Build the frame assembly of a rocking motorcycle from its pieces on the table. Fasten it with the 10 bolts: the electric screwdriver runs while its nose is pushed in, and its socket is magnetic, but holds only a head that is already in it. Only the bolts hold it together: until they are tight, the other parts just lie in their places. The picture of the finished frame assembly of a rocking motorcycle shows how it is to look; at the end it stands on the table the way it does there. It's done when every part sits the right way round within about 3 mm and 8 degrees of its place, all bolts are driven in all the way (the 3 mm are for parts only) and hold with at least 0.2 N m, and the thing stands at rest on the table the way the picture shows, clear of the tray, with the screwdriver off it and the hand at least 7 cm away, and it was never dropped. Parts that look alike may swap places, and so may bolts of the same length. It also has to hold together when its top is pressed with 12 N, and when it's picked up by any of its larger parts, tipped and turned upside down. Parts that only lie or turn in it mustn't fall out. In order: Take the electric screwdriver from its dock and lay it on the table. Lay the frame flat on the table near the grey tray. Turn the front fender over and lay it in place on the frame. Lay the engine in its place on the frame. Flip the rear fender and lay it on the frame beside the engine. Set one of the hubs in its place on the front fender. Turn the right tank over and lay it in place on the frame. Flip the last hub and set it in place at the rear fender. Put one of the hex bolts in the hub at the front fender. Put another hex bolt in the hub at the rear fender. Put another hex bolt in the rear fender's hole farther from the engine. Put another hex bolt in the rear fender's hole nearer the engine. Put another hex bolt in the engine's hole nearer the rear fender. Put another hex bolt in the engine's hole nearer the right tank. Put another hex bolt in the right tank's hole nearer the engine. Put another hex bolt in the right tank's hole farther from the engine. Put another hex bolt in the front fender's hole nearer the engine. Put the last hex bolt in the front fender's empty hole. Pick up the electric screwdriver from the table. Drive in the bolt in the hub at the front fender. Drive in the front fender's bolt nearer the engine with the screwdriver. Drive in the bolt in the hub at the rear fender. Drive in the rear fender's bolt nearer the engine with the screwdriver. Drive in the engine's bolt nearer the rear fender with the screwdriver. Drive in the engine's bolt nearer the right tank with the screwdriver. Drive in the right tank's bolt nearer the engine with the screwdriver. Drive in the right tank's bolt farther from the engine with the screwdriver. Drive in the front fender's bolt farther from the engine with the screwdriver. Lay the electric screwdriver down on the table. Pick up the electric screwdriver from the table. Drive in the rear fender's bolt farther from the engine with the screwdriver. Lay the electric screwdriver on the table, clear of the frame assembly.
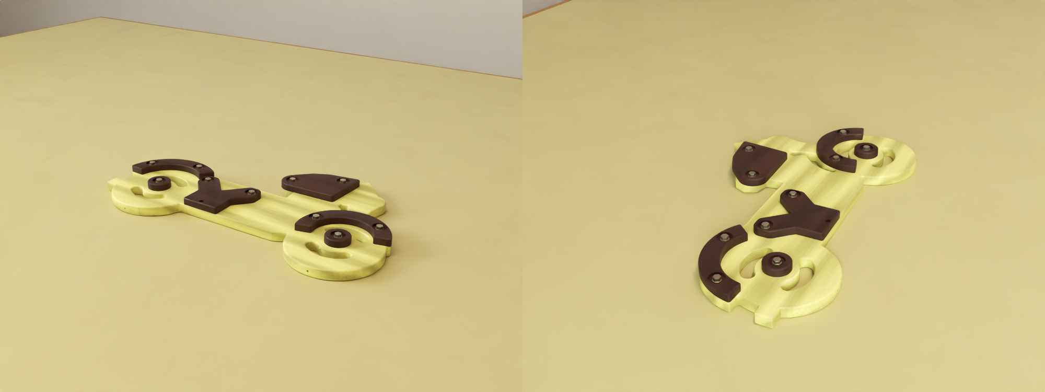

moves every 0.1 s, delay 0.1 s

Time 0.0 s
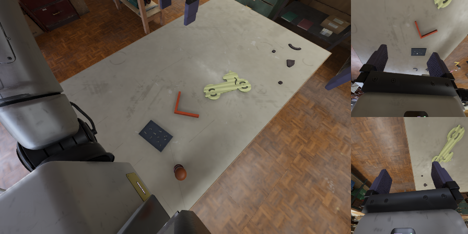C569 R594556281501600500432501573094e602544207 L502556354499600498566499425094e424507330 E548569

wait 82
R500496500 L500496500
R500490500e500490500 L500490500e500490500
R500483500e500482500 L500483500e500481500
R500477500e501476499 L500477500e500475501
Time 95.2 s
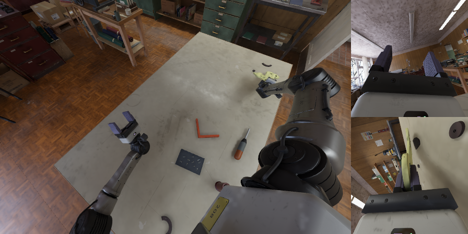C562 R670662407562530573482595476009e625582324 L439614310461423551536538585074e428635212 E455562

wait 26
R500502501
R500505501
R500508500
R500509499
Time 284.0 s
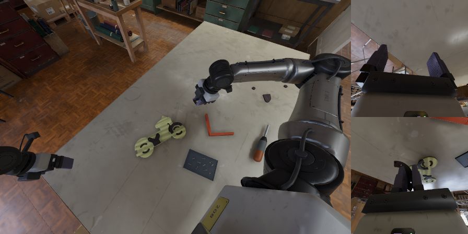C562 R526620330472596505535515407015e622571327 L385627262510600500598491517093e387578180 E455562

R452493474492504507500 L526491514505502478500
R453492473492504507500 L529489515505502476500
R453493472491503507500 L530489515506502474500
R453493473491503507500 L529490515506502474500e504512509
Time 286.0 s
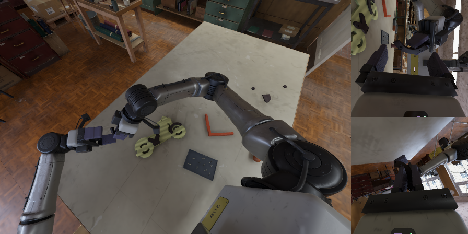C562 R448606285439573469518474405015e543599340 L440608288599499515501401488093e404616199 E455562

hold
hold
L500500500
hold
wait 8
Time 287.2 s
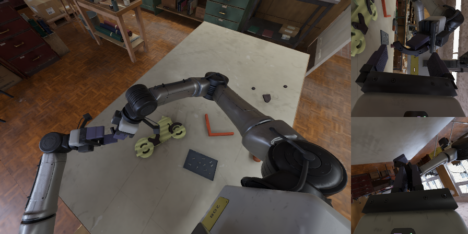C562 R448606285439573469518475405015e543599340 L440608288599499515501401488093e404616199 E455562

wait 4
L501500500
L504500500
L507499501
L509498501
L510498501
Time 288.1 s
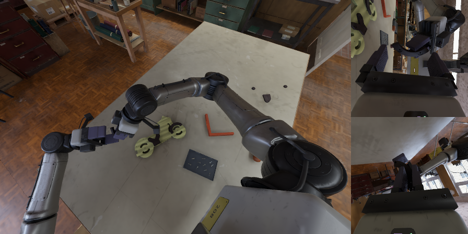C562 R448606285439573469518474405015e543599340 L442608288599499515501401488093e405617199 E455562

L509500501
L507500501
hold
L501500500
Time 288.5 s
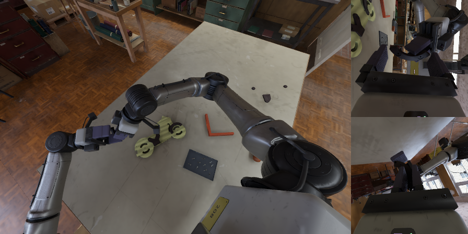C562 R448606285439573469518474405015e543599340 L446607289599499515501401488093e405617199 E455562

L500500500500499500478
hold
hold
hold
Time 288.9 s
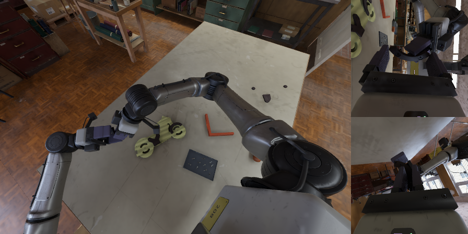C562 R448606285439573469518474405015e543599340 L446607289599499516501401488085e405618199 E455562

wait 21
R500501500500500500515
R500501500500500500511
hold
hold
hold
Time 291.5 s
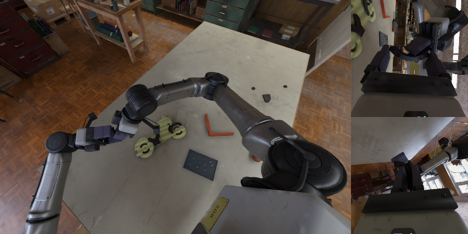C562 R448607285439573469518475405024e543599340 L446607289599499516501401488084e405618199 E455562

hold
R501499501
R504499501
R508499502
R515499503
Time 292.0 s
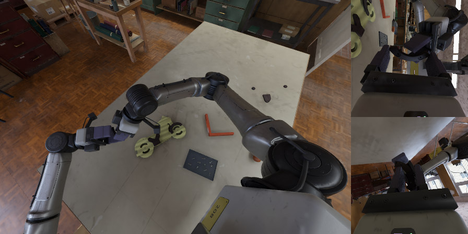C562 R448606285439573469518475405026e544599340 L446607289599499516501401488084e405618199 E455562

R520496504
R523489508
R524485513 L500501500501501501500
R525489519 L500502501503501504500
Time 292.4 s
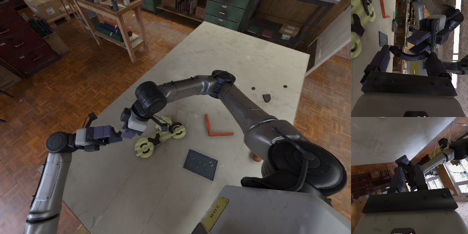C562 R457603288439573469518475405026e554596343 L446607289599499516501401487084e405617199 E455562

R526497522 L502505502507500508500
R525505523 L504510502513501513500
R524509524 L505514501519503518500
R523512526 L505516502522505522500
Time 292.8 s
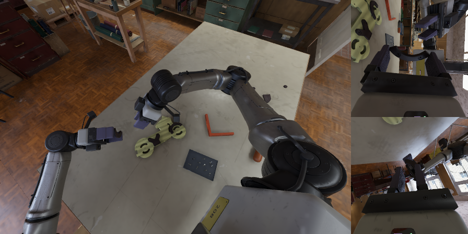C562 R468603297439573469518475405026e570595344 L447611289598512515515405473084e405617200 E455562

R523512527 L504517502523507524500
R523512527 L505518502523510525500e496490506
R524512526 L505518502523513524500
R523513525 L505517502521516524500
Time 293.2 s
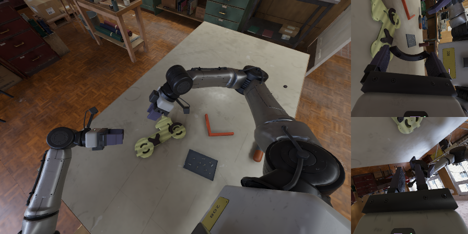C562 R477607307439573469518474405026e582594342 L448617290592537513537426444084e404614202 E455562

R523513525 L505517501519518523500
R524513525 L505516501519519523500
R525512525 L504517501518520523500
R524512525 L503517502517521523500
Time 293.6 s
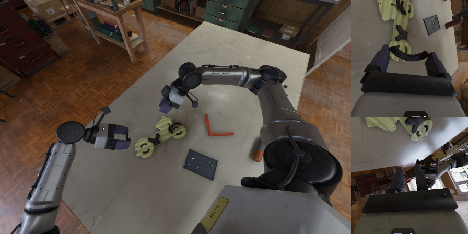C562 R488613319439573469518475405026e599590338 L451625291575566505537466414084e405610208 E455562

R523512525 L503516502517521522500e499489510
R523513525 L503516503516522522500
R523513524 L502516502514523522500
R523513524 L502515502513524521500
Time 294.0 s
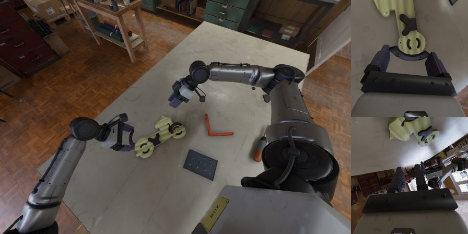C562 R497618328439573469518475405026e607587335 L452631292554584504516494402084e404607211 E455562

R523512524 L502514503511525521500
R523511525 L502514503508526521500
R522510524 L502515502505527521500
R520509520 L503516502502528520500
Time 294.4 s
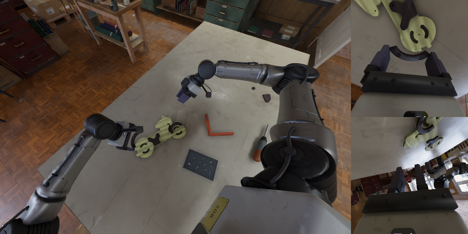C562 R507623339439573469518475405026e614583332 L453638292527596503478509403084e406603216 E455562

R516508515 L503518501500526518500
R510506511 L502519501500520514500
R505504506 L501519501500512509500
R502502502 L500516500500505504500
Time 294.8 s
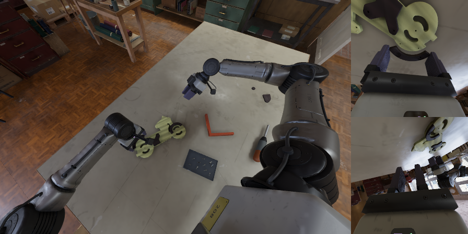C562 R514626346439573469518475405026e617581330 L454646293500600500441499419084e409600224 E455562

L500512499
L500507499500500500500
hold
hold
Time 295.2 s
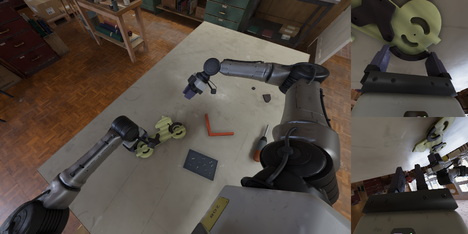C562 R514627347439573469518475405026e617581330 L454651293498600499439498421084e410602224 E455562

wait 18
L501501500
L501503501501500501500
L501504501
L500504500
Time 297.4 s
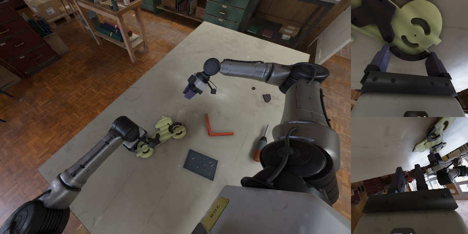C562 R514627347439573469518475405026e617581330 L454651293497600500439498421084e410602224 E455562

L500504500
L499504500
hold
hold
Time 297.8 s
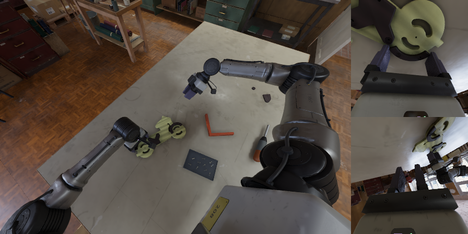C562 R514627346439573469518475405026e617581330 L454653293497600501439499421084e411603224 E455562

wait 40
L499502500500500500514
R505500502500499499500 L499502500500500500507
R513502504501498499500
R525504508503496499500 L499498500
R538506511504495499505 L500492500
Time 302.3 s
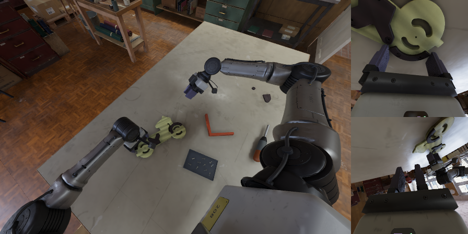C562 R517627347440574469519475405026e618580329 L454653293497600500439499421091e411603224 E455562

R546506514505494499500 L501483500
R549506514506493499503 L501476500
R550508515506492498500 L500477500e496485503
R551509516505492498500 L499484500
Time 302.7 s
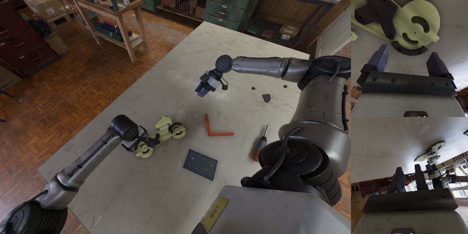C562 R535630353444577469527482405030e625570324 L454646293497600501439499421091e409600224 E455562

R551508517505492498500 L500492500
R553507517505492498500
R552507517505492498500e507491492
R550507516505491498500
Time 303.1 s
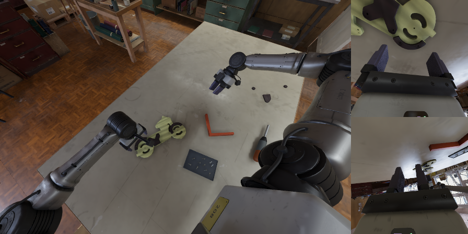C562 R557633360449580469538488408029e630561320 L454642293497600501439499421091e409597225 E455562

R549507515505491498500
R551507515505492498505
R552507515505492498500
R551507515504492498500
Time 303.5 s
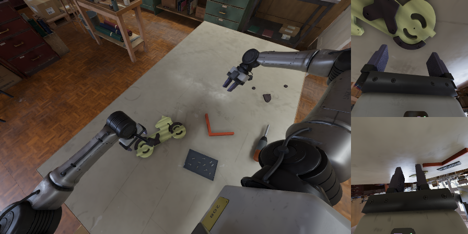C562 R579636366455584469548494413029e632558318 L454641293497600501439499421091e409596225 E455562

R549508516504492498500
R548508516505491498497
R548507515505491498500
R549507515504492498507
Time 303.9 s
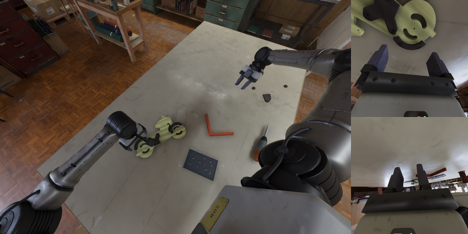C562 R601639373461587470559498419034e631559318 L454642293497600501439499421091e408596225 E455562

R549508515504492498500
R547511514503492498500
R538514511503493498500
R528517508502494498500
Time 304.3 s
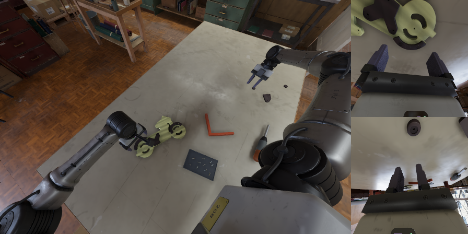C562 R624643380467589470569501428031e628568322 L454642293497600501439499421091e408596225 E455562

R517518504
R506517502
R501511501
R499505500
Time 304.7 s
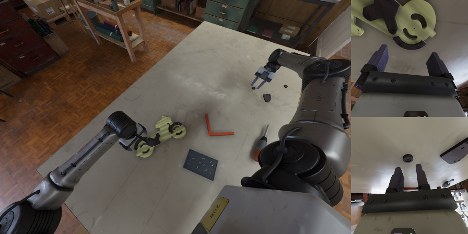C562 R631649382469590470572501431031e625574324 L454642293497600500439499421091e409596225 E455562

R500501500501500500500
hold
hold
hold
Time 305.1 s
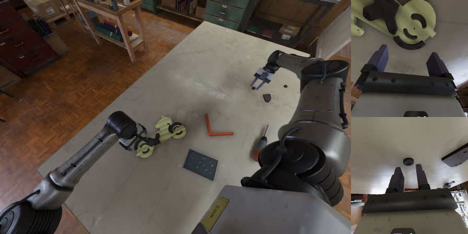C562 R631650382469590471572502431031e625574324 L454642293497600500439499421091e408596225 E455562

hold
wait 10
R500502500
R501505500
R501507499
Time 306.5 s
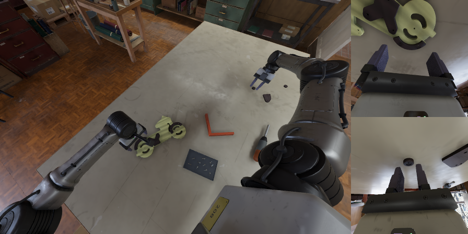C562 R631651382469590471572502431031e625575324 L454642293497600500439499421091e408596225 E455562

R501507499
R501504500
hold
hold
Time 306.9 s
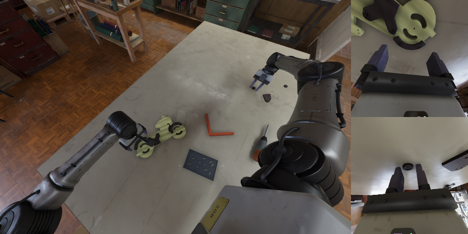C562 R631653381469590470572502431031e625576325 L454642293497600500439499421091e409596225 E455562

R500500500500500500478
hold
hold
hold
hold
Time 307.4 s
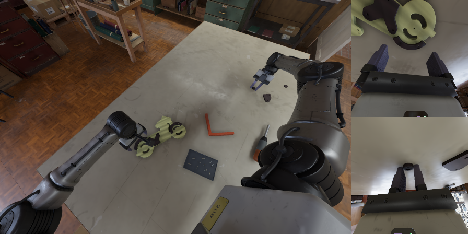C562 R631653381469590471572502431021e625576325 L454642293497600500439499421091e408596225 E455562

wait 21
R500499500 L499500500
R500493501 L496500499
R499485500 L492499497
R493476496 L486497494
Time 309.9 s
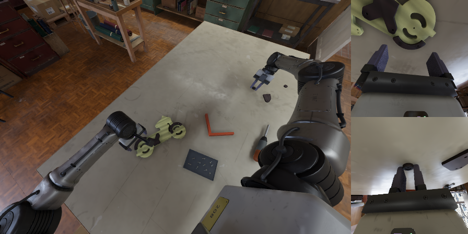C562 R631651382469590471572502431021e625574324 L453642293497600500439499421091e408596224 E455562

R485471491 L480495491
R472480484 L473494488
R461492477499499500500 L467493485
R455499473 L465493484
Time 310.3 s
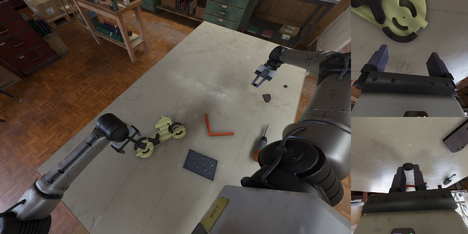C562 R625642378470591471572502431021e630563320 L446640289497600501439499421091e404595218 E455562

R455500472 L465493484
R456500473500499501500 L466493484
R456499474 L466493484
R455499474 L466494484
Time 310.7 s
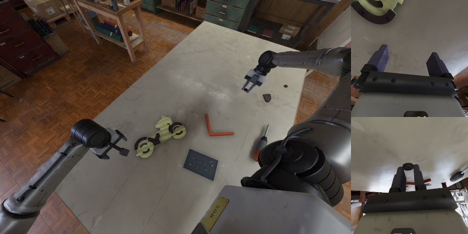C562 R606642367470591470573501432021e633554315 L431637283497600501439499421091e397592208 E455562

R454499473 L466494485
R455499473500499500500 L466493485e491490477
R456500473 L466493485
R456501474 L465494484
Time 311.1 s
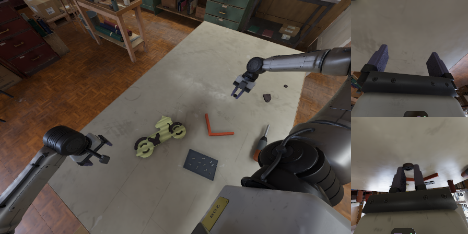C562 R587642355470591470574501432021e633551314 L416634276498600500439499421091e393589197 E455562

R456501474499499501500 L466495484
R456500474 L466494484
R456500474500499500500 L466494485
R457499474 L465494485
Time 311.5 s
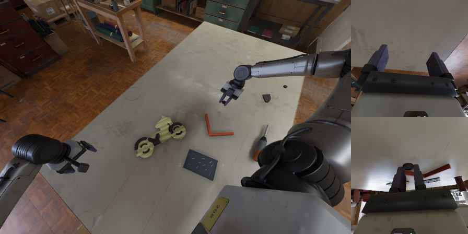C562 R568642344470590469575501433021e632554316 L402632269498600500439499421091e390587188 E455562

R457499473 L465494485
R457499473500499501500 L469495486
R456500473 L476496489
R456501474 L485497493
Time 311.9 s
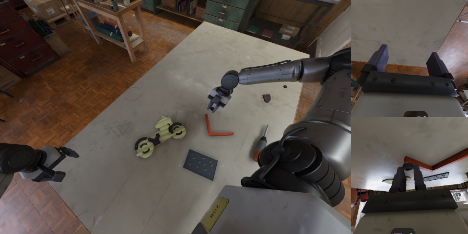C562 R547642331471590469575502434021e628565322 L386630262498600500439499421091e388584180 E455562

R456501474500499500500 L492498496
R456501474
R455501475
R455501475e465543515 L499500500
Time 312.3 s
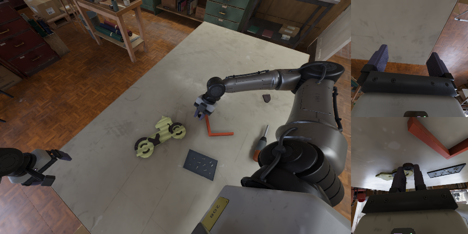C562 R530642321471591469576502435021e621579327 L383629261498600500439499421091e388584179 E455562

R455500476500499500500
R457500476
R462503477
R472510482
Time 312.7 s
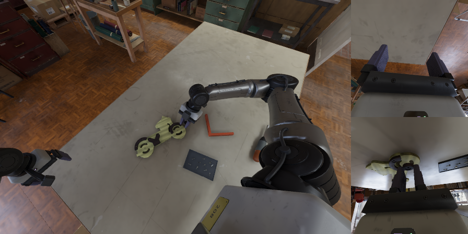C562 R509643309472591468577501436021e601601334 L383629261498600500439499421091e388584179 E455562

R482515489500499501500 L501500500
R492516495
R499513498500500500500
R501508500
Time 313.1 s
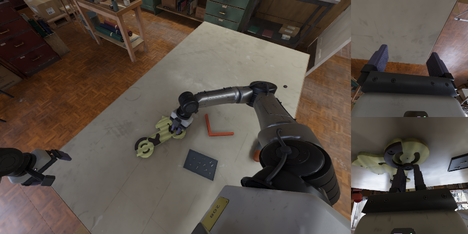C562 R503649305471590468577502437021e595607333 L383629261498600500439499421091e388584179 E455562

hold
hold
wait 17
R499501500
R499504500
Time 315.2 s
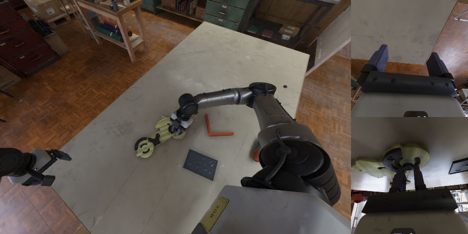C562 R503650305472590468577502436021e595607333 L383629261498600500439499421091e388584179 E455562

R499505500
R500504500
hold
R500501501
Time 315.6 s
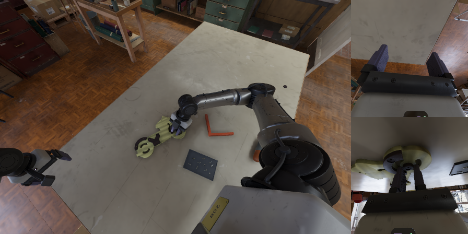C562 R502652305472590468577502437021e595608333 L383629261498600500439499421091e388584179 E455562

hold
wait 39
R500500500500500500514
R500500500500500500507
hold
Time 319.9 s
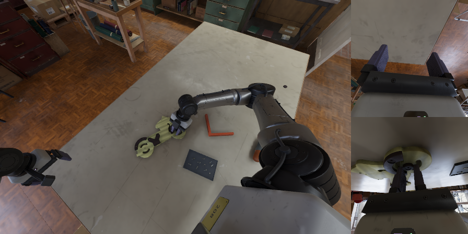C562 R502652306472590468577502436021e595608333 L383629261498600500439499421091e388584179 E455562

hold
R500498500
R500493499
R500486500
